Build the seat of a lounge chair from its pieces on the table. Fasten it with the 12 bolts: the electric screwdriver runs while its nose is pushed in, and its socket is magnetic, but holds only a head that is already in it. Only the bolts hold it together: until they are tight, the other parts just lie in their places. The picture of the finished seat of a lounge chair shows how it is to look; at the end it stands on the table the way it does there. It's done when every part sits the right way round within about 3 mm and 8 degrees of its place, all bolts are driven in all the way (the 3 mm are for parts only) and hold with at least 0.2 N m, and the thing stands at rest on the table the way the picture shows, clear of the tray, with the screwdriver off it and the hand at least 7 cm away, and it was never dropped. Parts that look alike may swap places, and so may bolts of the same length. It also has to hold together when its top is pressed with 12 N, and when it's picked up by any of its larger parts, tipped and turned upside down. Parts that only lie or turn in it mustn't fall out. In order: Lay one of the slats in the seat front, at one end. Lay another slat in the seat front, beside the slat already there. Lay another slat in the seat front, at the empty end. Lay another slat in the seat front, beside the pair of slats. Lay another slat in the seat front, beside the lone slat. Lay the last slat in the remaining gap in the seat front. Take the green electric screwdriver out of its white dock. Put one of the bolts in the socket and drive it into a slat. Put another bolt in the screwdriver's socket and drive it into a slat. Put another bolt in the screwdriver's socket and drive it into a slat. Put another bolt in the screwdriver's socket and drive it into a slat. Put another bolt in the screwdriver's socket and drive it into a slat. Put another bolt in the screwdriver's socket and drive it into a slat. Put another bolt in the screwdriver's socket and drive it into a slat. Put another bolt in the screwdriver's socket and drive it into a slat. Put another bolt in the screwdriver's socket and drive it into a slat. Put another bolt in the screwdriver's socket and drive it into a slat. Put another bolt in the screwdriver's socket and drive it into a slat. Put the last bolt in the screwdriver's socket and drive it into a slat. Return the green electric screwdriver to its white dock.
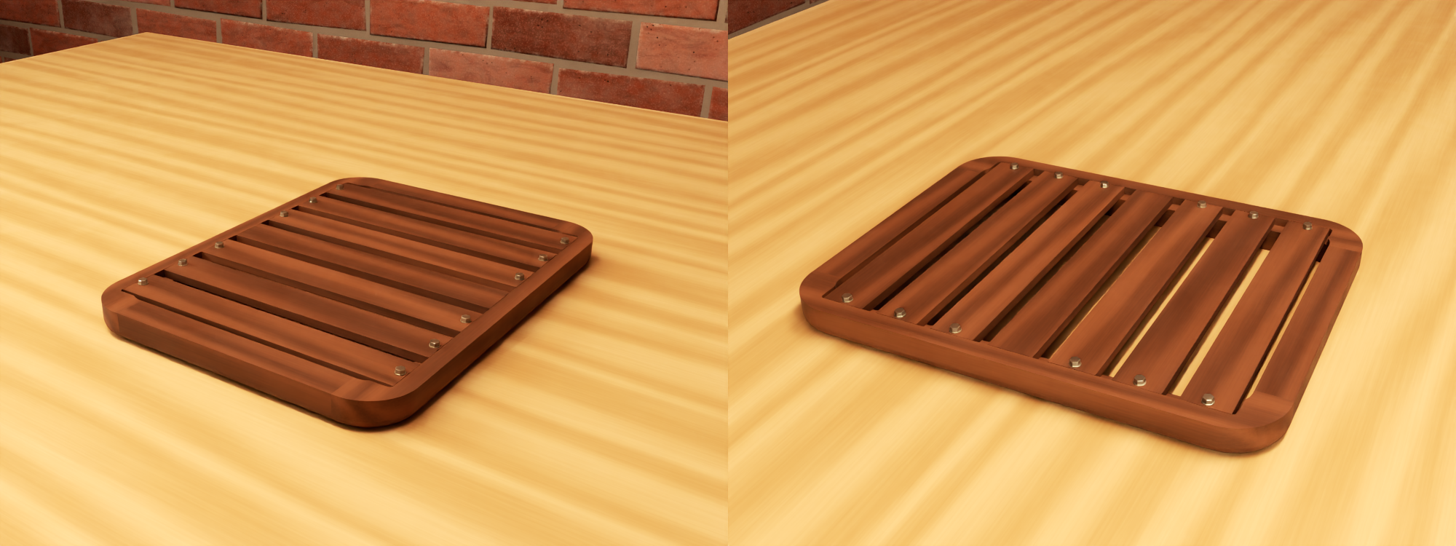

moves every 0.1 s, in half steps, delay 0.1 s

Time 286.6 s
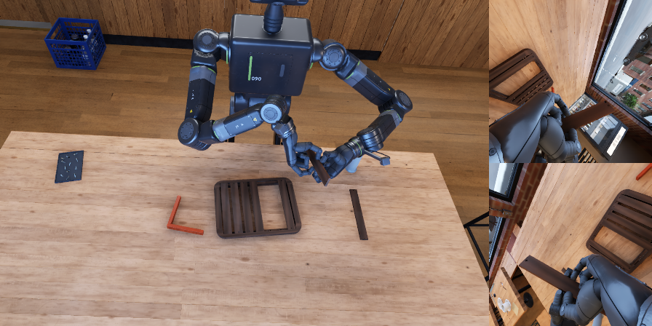C553 R567699405594526478467585458014t517527607i518566608m506545563r490543556l479542551e469713442 L565697401415456471531414540016t517474606i517431607m507455562r490457556l478458551e656714489

Lt499506500i499494500m500501504r500502502l500501501
Li499496500m500502507r500502506l501502505
Lt500504500m500502507r500500505l500502504
Li500499500m500500506r500500503l501502504
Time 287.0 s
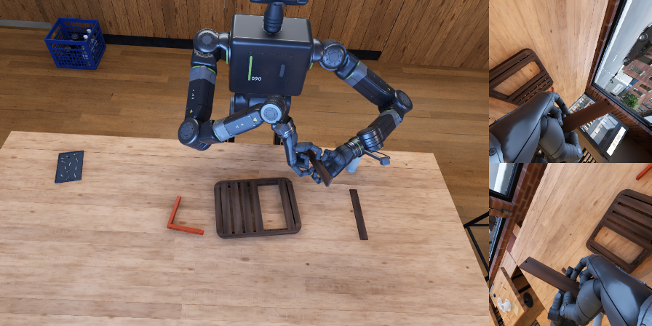C553 R567699405594526478467585458014t517527606i518566608m506545563r490543556l479542551e469713442 L565697401415456471531414540023t516480606i516426607m507457568r490459560l479460554e656714489

L504500502m500499505r500500502l500502503
L517504503r500500502
L529512505r500500502l500500502
L541516504r500500502
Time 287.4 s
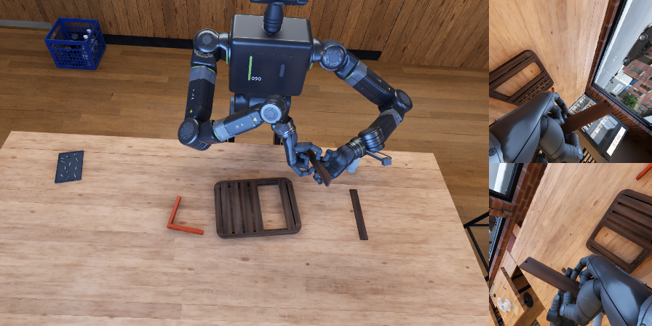C553 R567699405594526478467585458014t517527606i518566608m506545563r490543556l479542551e469713442 L567698401415456471531414540025t517481606i516425607m507456574r490459563l479462557e656715491

L544516505r500500502l500500501
L537512505r500500502l500500501
L524506504l500500501
Lr500501501
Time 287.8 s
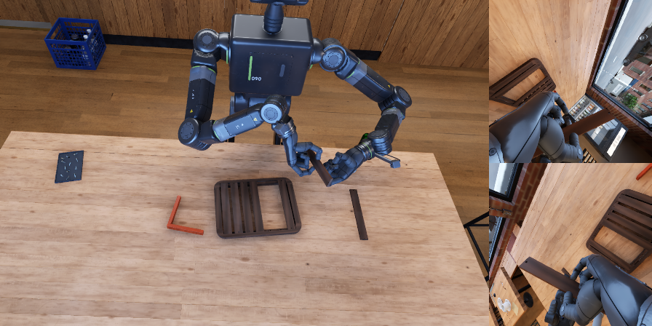C553 R567699405594526479467585458014t517527606i518566608m506545563r490543556l479542551e469713442 L575701401415456471531413540025t517481606i516425607m507456574r490459565l479461559e658715496

L501498502
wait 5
Rt500505498
hold
hold
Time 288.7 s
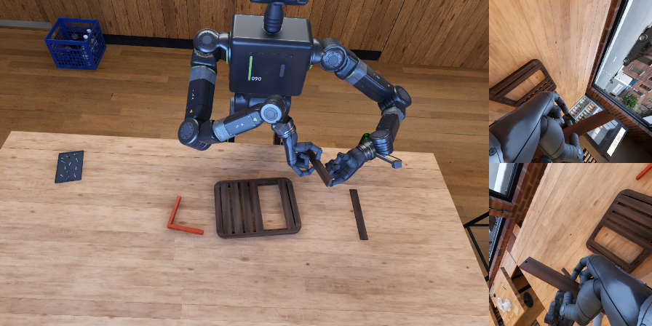C553 R567699405594526478467585458014t517527607i518566608m506545563r490543556l479542551e469713442 L576702401415456471531414540025t517481606i516425607m507456574r490460566l479461559e658715497

hold
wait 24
R494504502494492499500 L504500502495502492500t500499500i500502500
R489514502487480502500 L516504506488504482500t500496499i501504499m500500498r500499498l500499499
R482526502478468503500e451514513 L528510510480508470500t500494499i501506498m500500497r500500497l501500497
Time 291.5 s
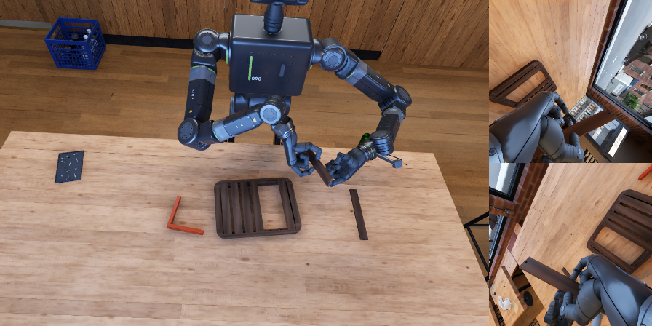C553 R567701405595525483470583453014t517527607i518566608m506545563r490543556l479542551e467714443 L577702402412460474527413542023t517479606i517427607m507456573r490460566l479461559e658714497

R479532501472458501500 L538514514474512460500t500500501i500499500m500500501r500500501l500500501
R478538500468452502500 L543516518472514454500i499497501r500500502
R480542499465450501500 L549512520471514452500t500503501l500500502
R481542500465450501500 L548512521471514452500
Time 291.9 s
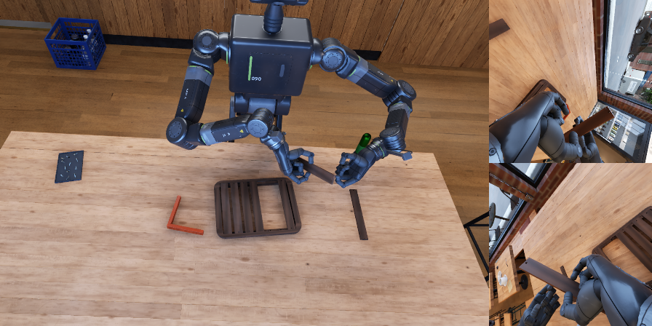C553 R563708406596526507486570430014t517527607i518566608m506545563r490543556l479542551e456718447 L585706406402483487506418556023t517479607i517427607m507456574r490460566l479461560e662708500

R482542502466450503500 L544512519469514453500
R481540503466450503500 L540514517469514453500e518452517
R481538500466450503500 L537514516469514453500
R481538500466450503500 L536514519471514452500
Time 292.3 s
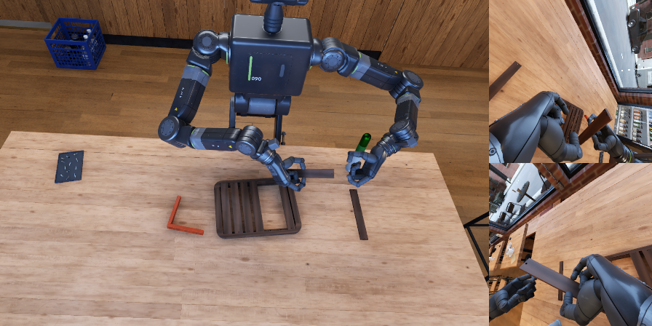C553 R560717408589533532512552416014t517527607i518566608m506545563r490543556l479542551e450719450 L593711410401514497488433573023t517479607i516427607m507456574r490460566l479461560e666699504

R484536501466450503500 L535516520471514452500
R485538503465450501500 L535514520471514452500
R488538503465450501500 L535512520469514453500
R488538503463450502500 L538512521469514453500
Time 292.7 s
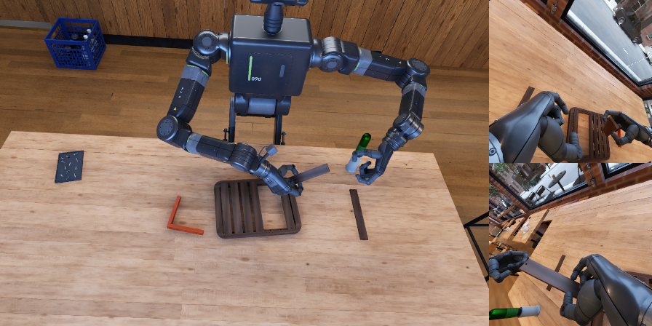C553 R556725409574544552540533415014t517527607i518566608m506545563r490543556l479542551e450720450 L600716414410544500477455586023t517479607i516427607m507456574r490460566l479461560e668691509

R488536503464450504500 L540514521471514452500
R486536504466450503500 L541514523471512452500
R484536505466450503500 L539514522471514452500
R484536505465450501500 L537516524471514452500
